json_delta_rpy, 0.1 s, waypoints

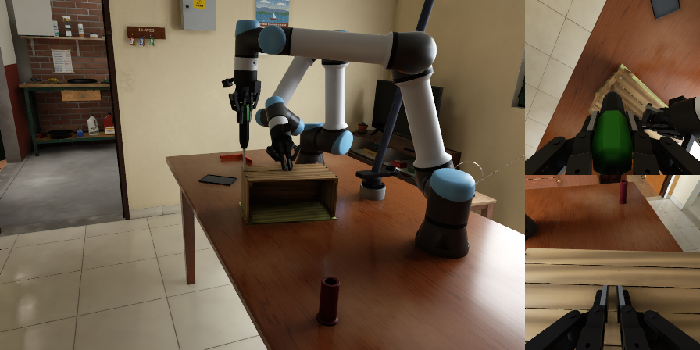R 404 23 182, 13 76 -64, 98 -17 0, 10. L 547 -27 350, 2 -3 -100, -87 -50 0, 33. Camera 963 1176 561, -36 -88 -31, -93 37 2

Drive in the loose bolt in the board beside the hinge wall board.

{"right": {"position": {"x": 0.0, "y": -0.1, "z": -2.0}, "rotation": {"roll": -0.4, "pitch": 0.1, "yaw": 0.1}}, "left": {"position": {"x": 0.0, "y": 0.1, "z": -4.8}, "rotation": {"roll": -0.2, "pitch": 0.1, "yaw": -0.7}, "grip": 0.29}}
